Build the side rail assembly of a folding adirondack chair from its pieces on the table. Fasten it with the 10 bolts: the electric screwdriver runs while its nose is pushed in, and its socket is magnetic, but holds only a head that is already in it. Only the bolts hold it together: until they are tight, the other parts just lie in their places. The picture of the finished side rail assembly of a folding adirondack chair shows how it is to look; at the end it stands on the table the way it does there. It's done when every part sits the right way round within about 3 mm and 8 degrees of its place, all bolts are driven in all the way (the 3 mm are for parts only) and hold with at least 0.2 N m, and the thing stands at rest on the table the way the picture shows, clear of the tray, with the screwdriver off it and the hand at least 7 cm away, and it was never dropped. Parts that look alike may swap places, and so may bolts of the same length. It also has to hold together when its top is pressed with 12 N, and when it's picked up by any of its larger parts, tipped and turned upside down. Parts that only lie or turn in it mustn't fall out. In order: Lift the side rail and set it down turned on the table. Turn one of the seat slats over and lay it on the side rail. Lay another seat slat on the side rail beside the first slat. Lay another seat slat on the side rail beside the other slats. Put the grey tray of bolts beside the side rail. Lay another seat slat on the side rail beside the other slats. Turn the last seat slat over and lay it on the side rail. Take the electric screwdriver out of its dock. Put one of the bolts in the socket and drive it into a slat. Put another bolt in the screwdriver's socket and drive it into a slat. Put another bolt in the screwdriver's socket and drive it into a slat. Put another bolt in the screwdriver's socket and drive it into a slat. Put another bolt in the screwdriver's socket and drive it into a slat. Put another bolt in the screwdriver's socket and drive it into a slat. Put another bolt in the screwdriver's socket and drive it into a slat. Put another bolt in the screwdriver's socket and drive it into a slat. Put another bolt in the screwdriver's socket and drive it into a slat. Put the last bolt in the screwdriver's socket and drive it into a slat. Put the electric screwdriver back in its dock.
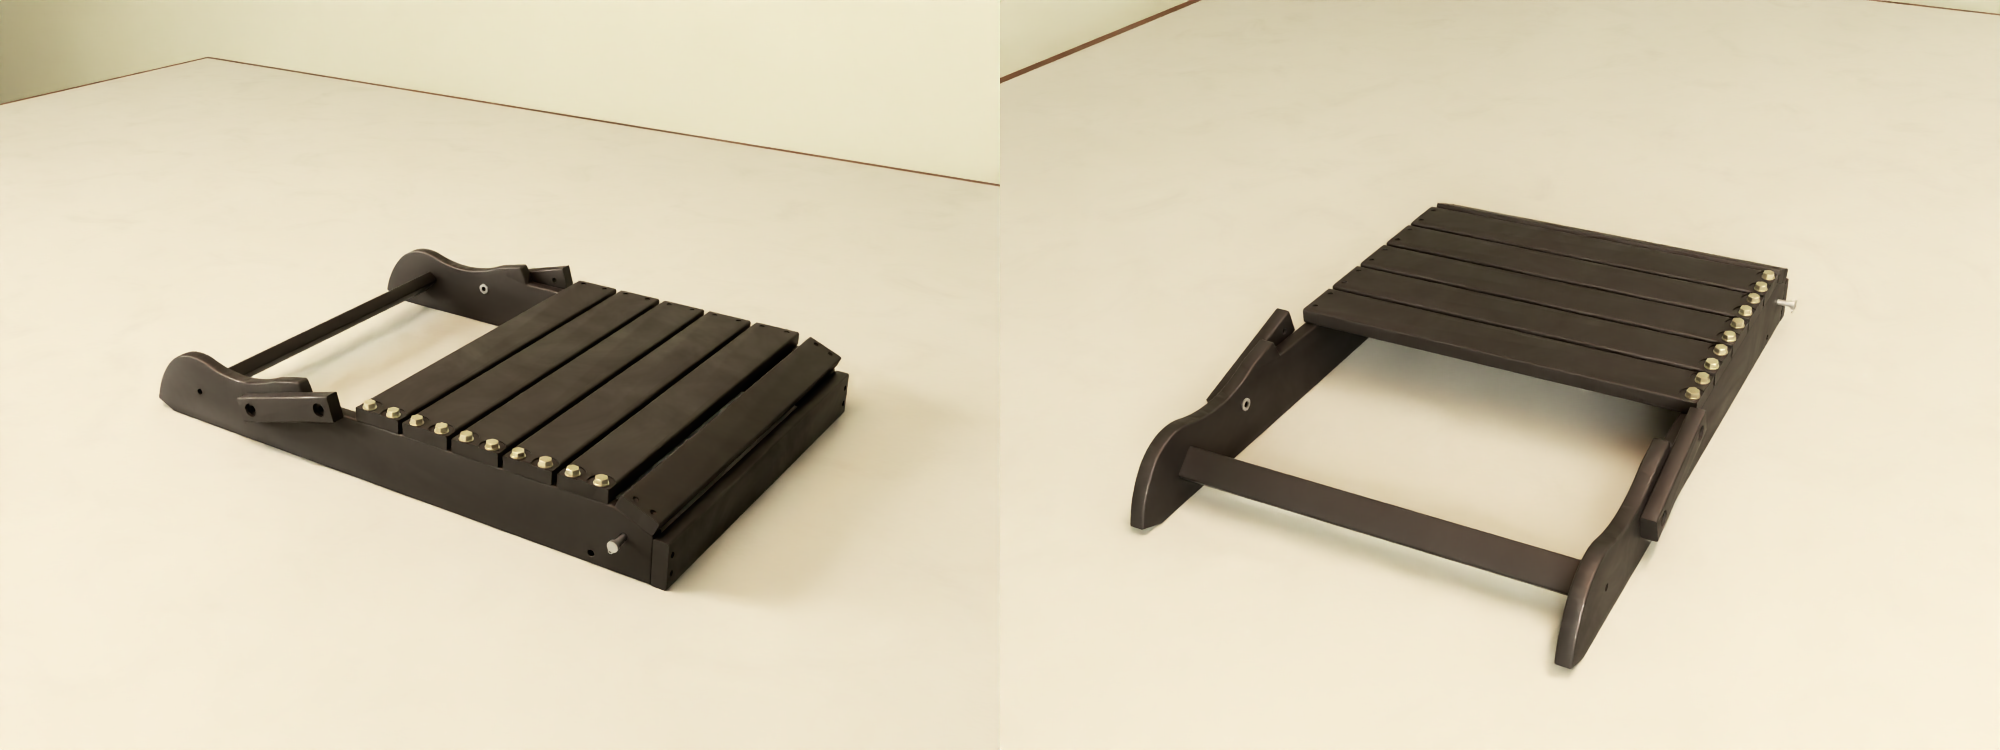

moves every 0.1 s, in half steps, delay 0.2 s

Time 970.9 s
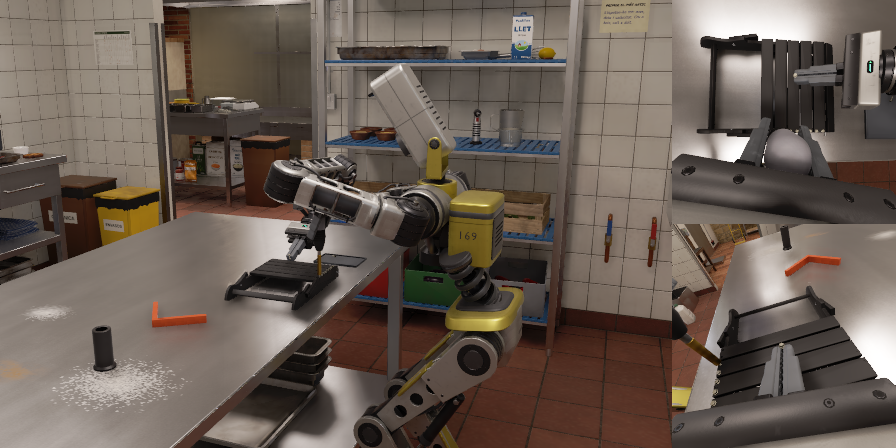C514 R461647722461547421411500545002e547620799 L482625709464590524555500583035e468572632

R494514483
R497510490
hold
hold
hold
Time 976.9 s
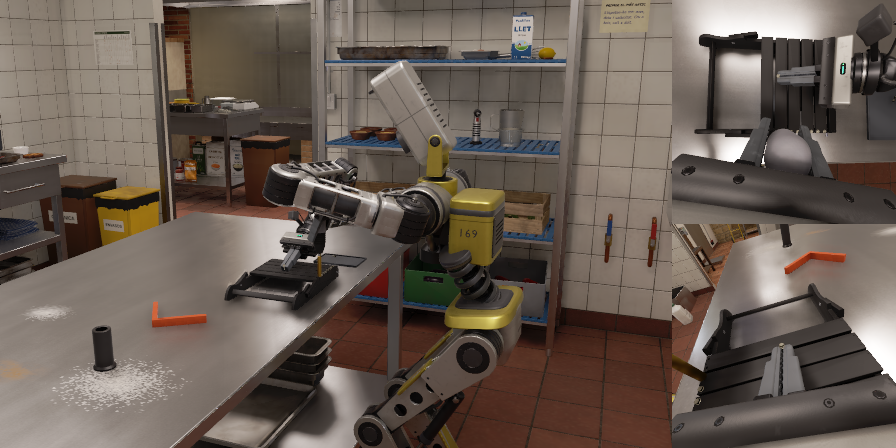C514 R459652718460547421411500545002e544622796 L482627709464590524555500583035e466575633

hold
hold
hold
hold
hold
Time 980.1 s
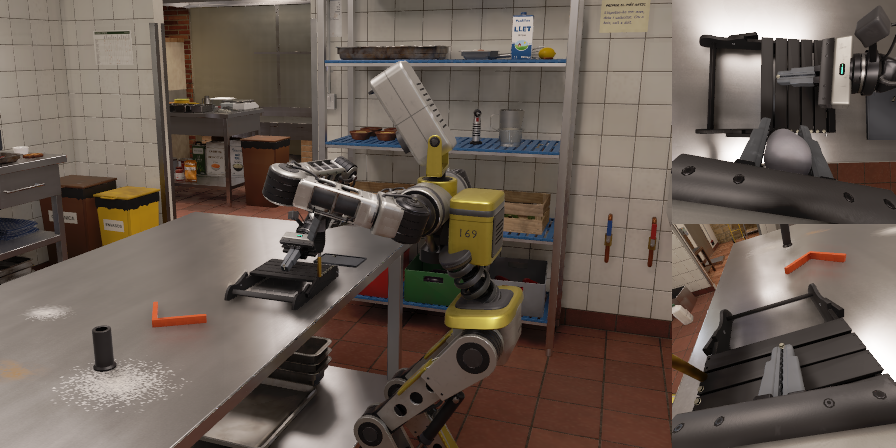C514 R459652718460546421411500545002e544622796 L482625709464590523555500583035e467573633

L464474498513500495500
L451482495517500492500
L441490494519500490500
L433496495521500490500
L429498497523500489500
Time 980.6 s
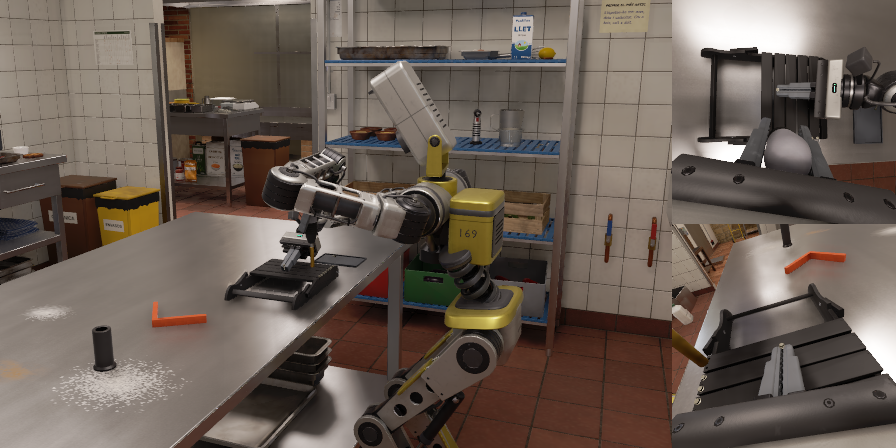C514 R459652718460547421411500545002e544622796 L473619708469589533555489583035e467578621

L431498497523500489500
L435498497521500490500
L447500498517500492500
L458500498515500492500
L474502501510500495500
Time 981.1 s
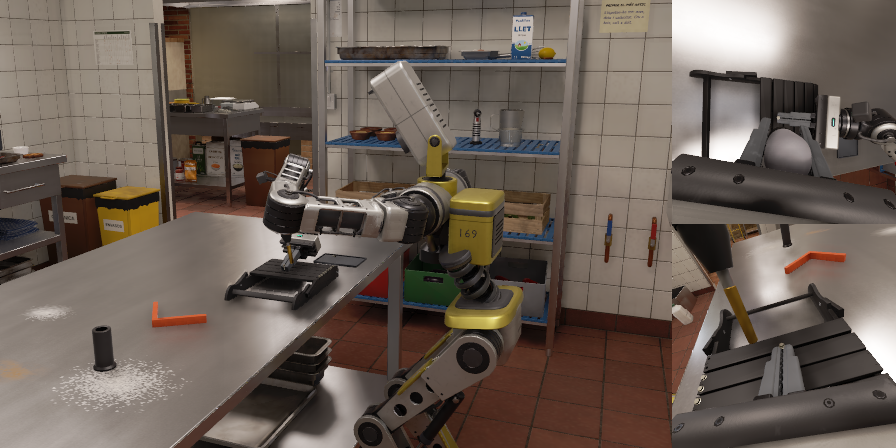C514 R459652718460547421411500545002e544622796 L455619708478584550553467578035e469587609

L486504499506500497500
hold
hold
hold
hold
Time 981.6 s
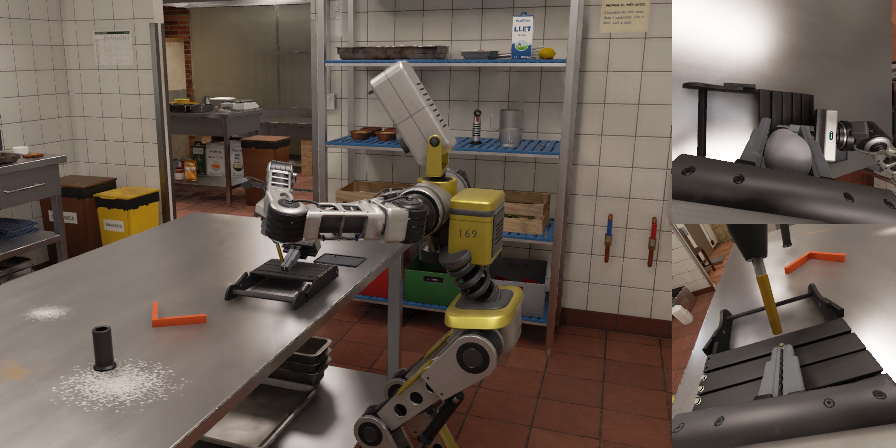C514 R459652718460547421411500545002e544622796 L450620708481581555552461576035e469589607

hold
hold
hold
hold
L500500500
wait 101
L500500502
L500502504
L501508506
L503512506
L503512506
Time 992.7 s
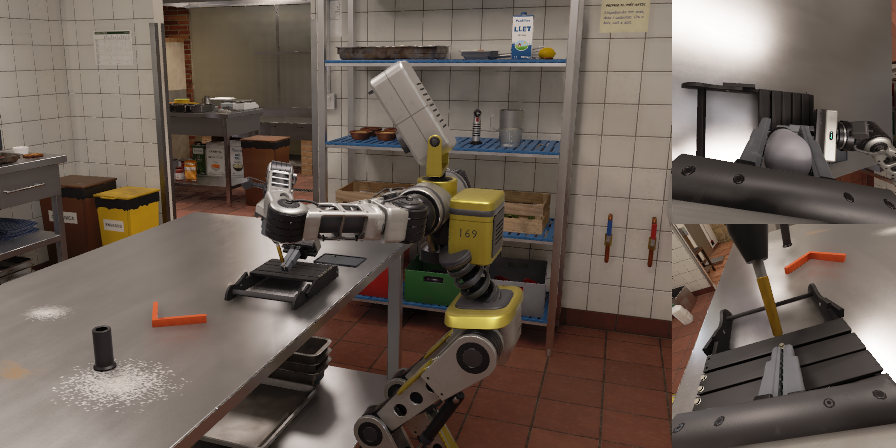C514 R459652718460547421411500545002e544622796 L450621708480581555552461576035e469590608

L503510506
L500508504
hold
L500506502
L500508502
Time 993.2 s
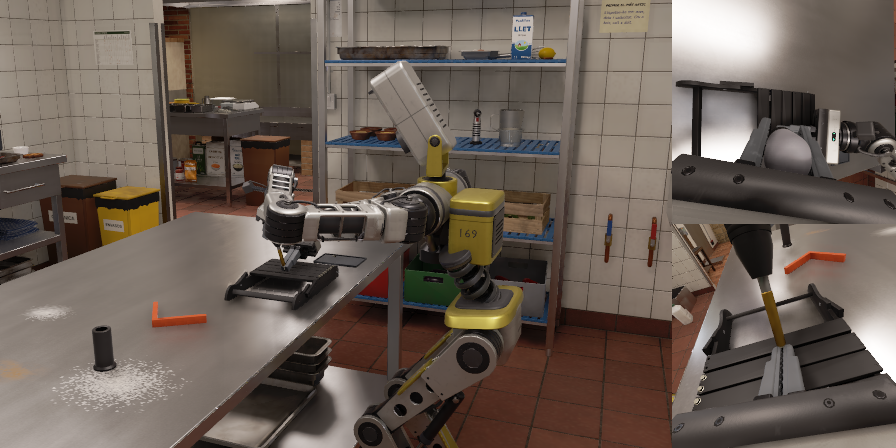C514 R459652718460547421411500545002e544622796 L451623709481581555552461576035e469590608

L500508502
R500504500 L500510504
hold
L500510504
hold
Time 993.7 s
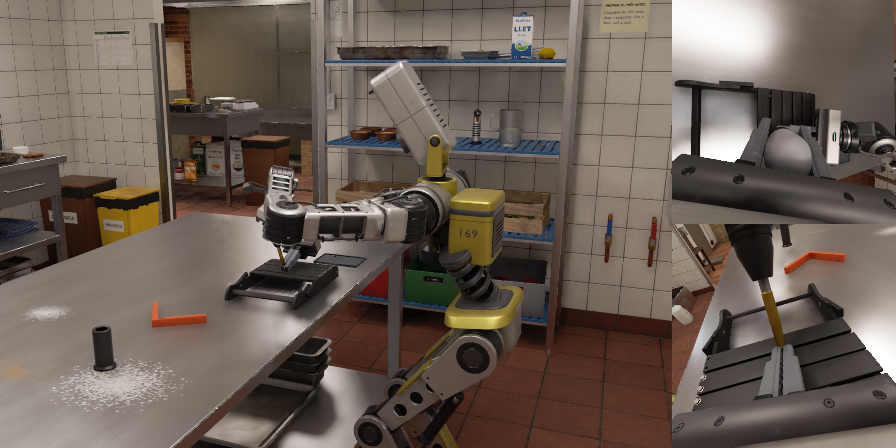C514 R459652718460547421411500545002e544622796 L451624710481581555552461576035e468591609

hold
L502504502
L502502500
L500500500
L500500498
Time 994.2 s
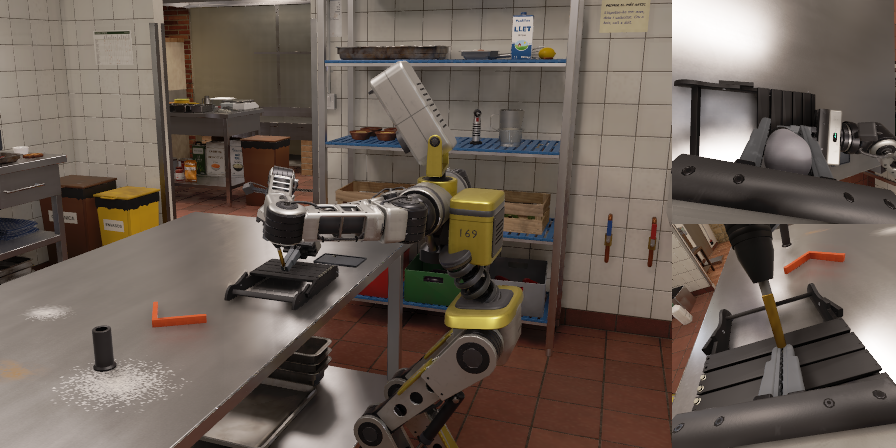C514 R459652718460547421411500545002e544622796 L451624710480581555552461576035e469591609

hold
hold
L500500500
hold
hold
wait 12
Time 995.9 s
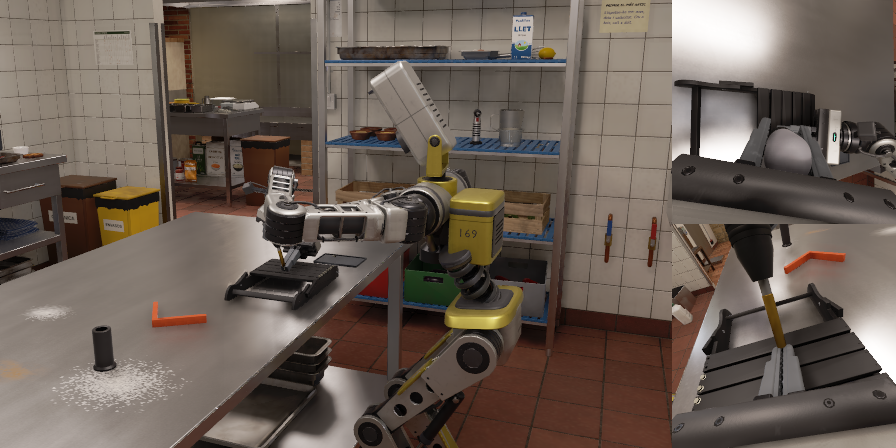C514 R459652718460547421411500545002e544622796 L451624710480581556552461576035e469591608

hold
R500506498500500500514
R500506498500500500511
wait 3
R502504500
hold
R502502502
